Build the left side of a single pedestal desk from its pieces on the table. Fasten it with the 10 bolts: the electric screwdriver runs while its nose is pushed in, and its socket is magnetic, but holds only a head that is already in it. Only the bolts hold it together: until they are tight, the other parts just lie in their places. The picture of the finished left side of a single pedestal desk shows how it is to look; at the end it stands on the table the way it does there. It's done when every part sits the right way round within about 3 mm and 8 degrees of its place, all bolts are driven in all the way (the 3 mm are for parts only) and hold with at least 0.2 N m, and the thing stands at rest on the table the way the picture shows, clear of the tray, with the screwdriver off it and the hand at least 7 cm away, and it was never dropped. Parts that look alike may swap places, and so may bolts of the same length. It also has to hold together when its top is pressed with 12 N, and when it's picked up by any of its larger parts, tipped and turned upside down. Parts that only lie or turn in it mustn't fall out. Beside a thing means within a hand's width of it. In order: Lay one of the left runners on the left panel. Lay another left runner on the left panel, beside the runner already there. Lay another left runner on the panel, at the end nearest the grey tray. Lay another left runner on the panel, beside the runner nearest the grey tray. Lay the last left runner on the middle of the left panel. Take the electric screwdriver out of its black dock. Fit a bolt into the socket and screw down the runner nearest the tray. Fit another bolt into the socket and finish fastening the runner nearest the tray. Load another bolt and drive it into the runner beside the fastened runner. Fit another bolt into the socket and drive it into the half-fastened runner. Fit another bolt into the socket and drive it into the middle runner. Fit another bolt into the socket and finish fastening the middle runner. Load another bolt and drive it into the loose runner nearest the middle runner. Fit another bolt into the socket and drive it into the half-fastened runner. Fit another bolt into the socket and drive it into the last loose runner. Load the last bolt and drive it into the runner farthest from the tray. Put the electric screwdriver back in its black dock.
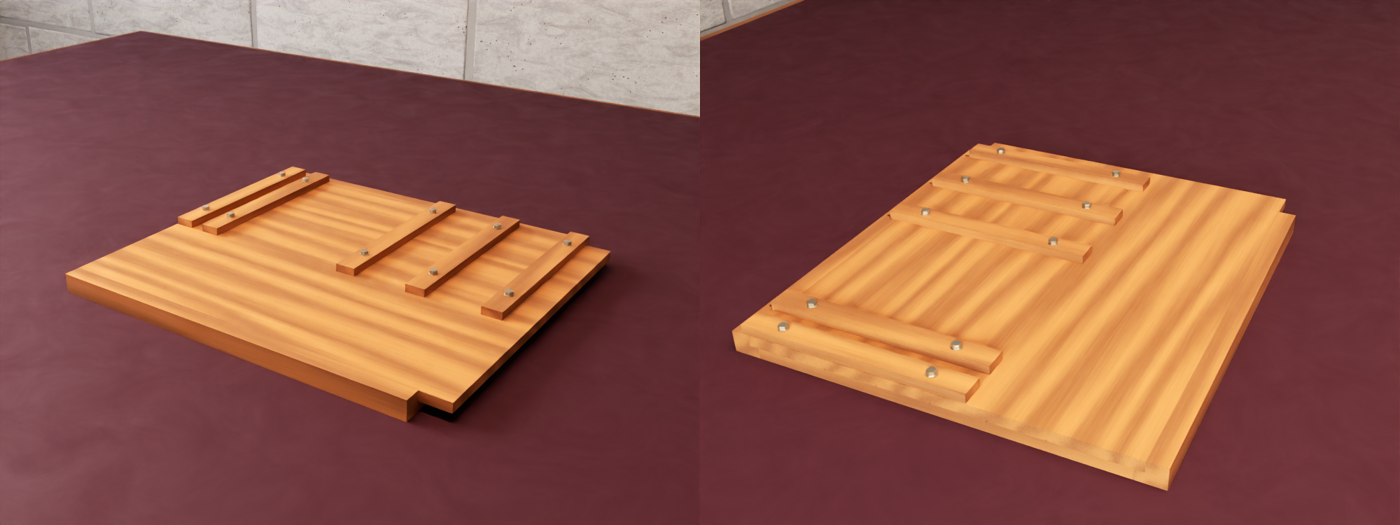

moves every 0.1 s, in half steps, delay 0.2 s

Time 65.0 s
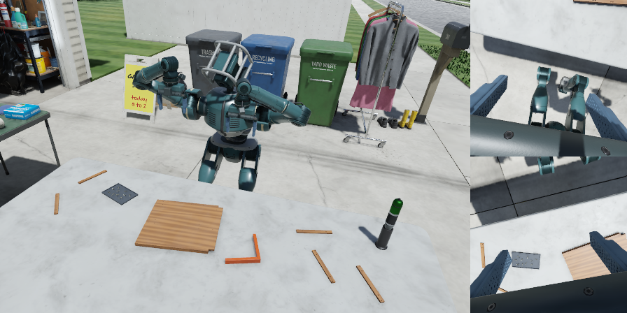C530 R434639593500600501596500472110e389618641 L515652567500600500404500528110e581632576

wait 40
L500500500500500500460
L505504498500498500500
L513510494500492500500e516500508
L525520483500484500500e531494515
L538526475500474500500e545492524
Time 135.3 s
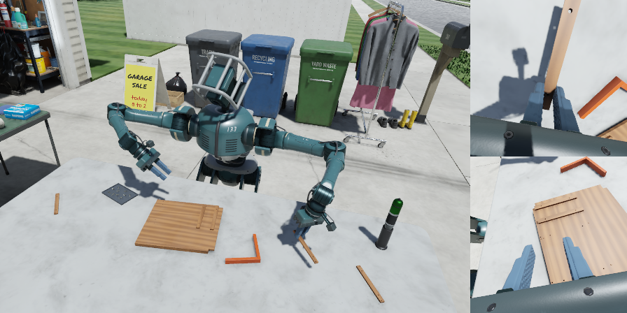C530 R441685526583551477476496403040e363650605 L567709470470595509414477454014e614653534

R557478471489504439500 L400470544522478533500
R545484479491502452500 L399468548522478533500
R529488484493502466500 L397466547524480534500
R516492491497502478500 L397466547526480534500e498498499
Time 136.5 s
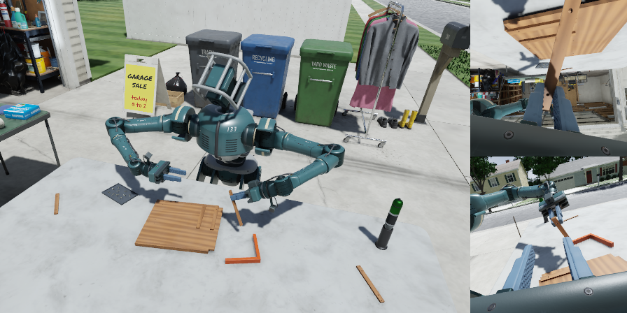C530 R456680518596499472472500404040e363664595 L502688500412540526462476411014e611656529

L405464543534492531500
L412464542531494527500
L424470535526496524500e460532463
L440478526521496520500
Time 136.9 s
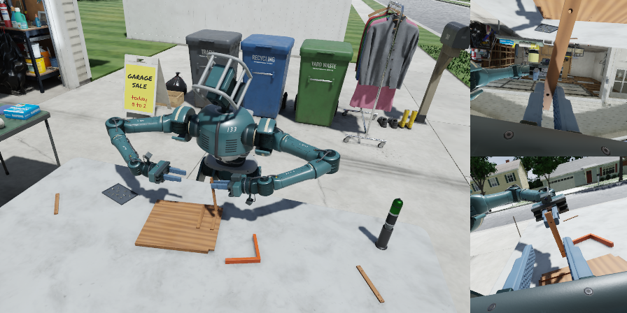C530 R456680518596499472472500404040e363664595 L482680510405514528470491405014e603661521

L461486516514498513500
L478492509510500508500
hold
hold
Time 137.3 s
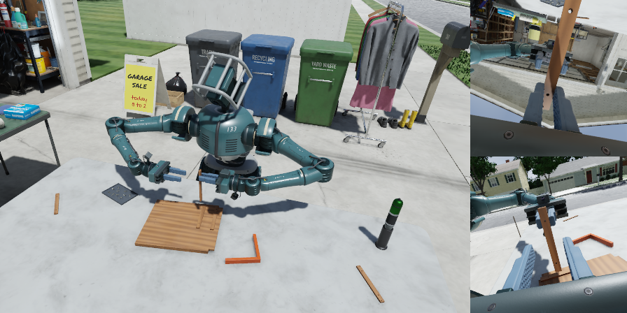C530 R456680518596499472472500404040e363664595 L473676514404501528472500404014e598666516

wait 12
R502500501500500500490
R504502499
R511504498
R522506493
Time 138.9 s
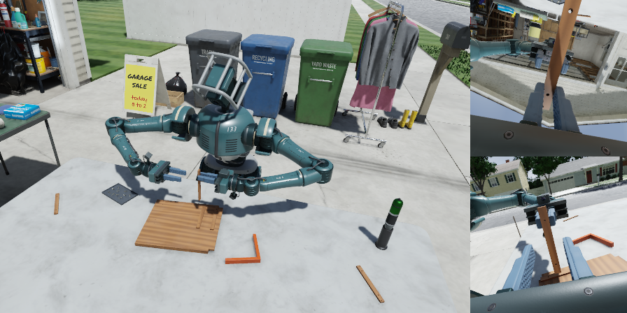C530 R456680518596499472472500404036e363664595 L473676514404500528472500404014e597666516

R533508490
R539510490
R541512491e510508463
R541510491
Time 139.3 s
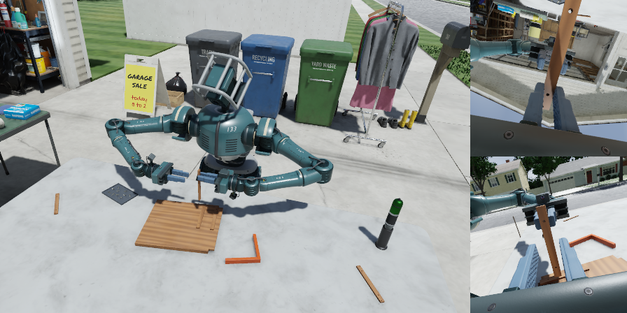C530 R461682517596499472472500404030e365666589 L473676514404500528472500404014e597666516

R537506490
R530502491
R523502493
R514500496
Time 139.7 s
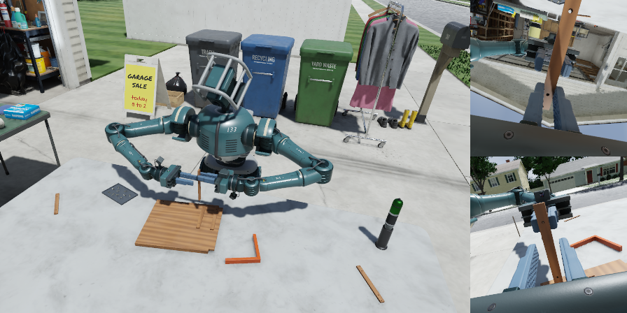C530 R470683515596499473473501404030e367667583 L473676514404500528472500404014e597667516

R507500498
R503500499
hold
hold
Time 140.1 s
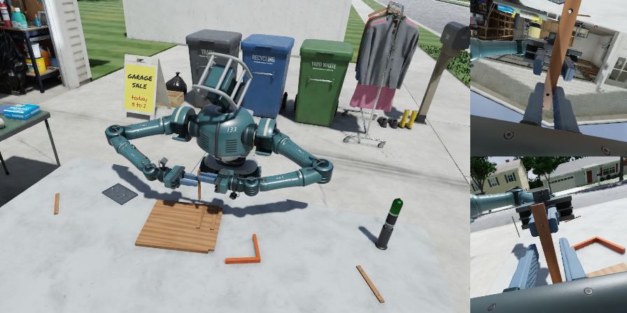C530 R472683514596499472472500404030e368668581 L473676514404500528472500404014e597667516

R500500500501500498470
hold
hold
hold
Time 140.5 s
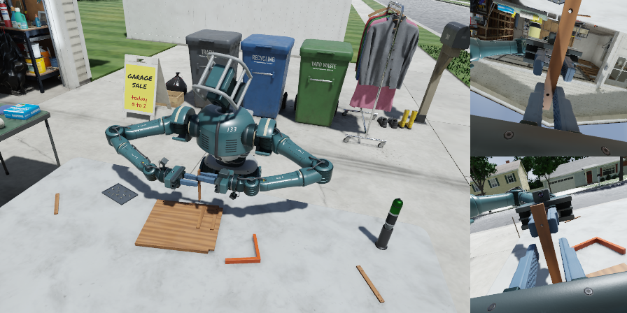C530 R472683514596499472472501404020e368668581 L473676514404500528472500404014e597667516

hold
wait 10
L499500502500500500520
hold
hold
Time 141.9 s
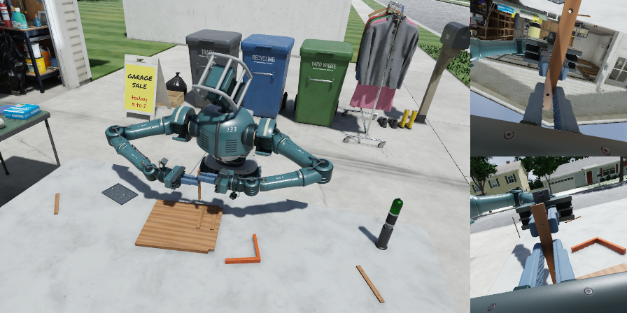C530 R472683514596499472472501404014e368668581 L473676514404500528472500404014e597667516

hold
L503500499
R497500503 L507500498
R490502503 L515500494
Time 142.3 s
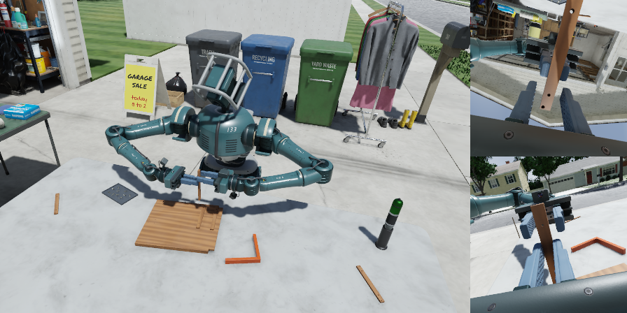C530 R472683514596499472472501404014e368668581 L473676514404500528472500404034e598667516

R482502504501500503500 L528502493498500499500
R473504505507500504500 L544504488498500495500
R463510509514502509500 L558506486496500488500e539468534
R454516505523502514500 L567510485493500478500
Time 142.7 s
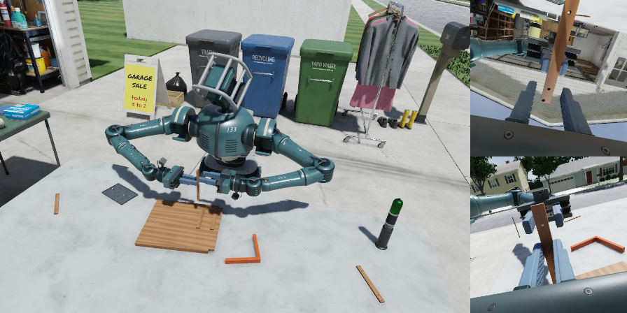C530 R470684515596500472472501404014e366667584 L477677513404501528472499404034e602665520

R447522501536504523500 L573518485484502465500
R444530498547508531500 L579528485480502453500
R444532498552510535500 L579530487477502444500
R444534498553514535500e511426506 L576532488475504437500
